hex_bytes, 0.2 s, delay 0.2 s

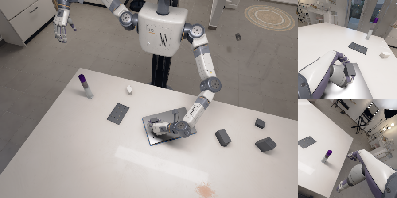R -456 615 872, 0 100 0, -29 0 -96, 96, tips 15 -12 123, 21 106 124, 4 106 125, -13 107 122, -28 104 102. L 52 960 480, -25 69 68, 94 2 34, 38, tips 15 -19 124, 25 -72 125, 7 -73 125, -10 -43 56, -22 -42 51. Base. Camera 1784, 2 83 56, 100 -2 0

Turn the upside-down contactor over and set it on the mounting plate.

8008008008008008000008008008008008008008008008008008008008008008007E3800819800800800C08800800800800800800800800800800800800800800800800800800
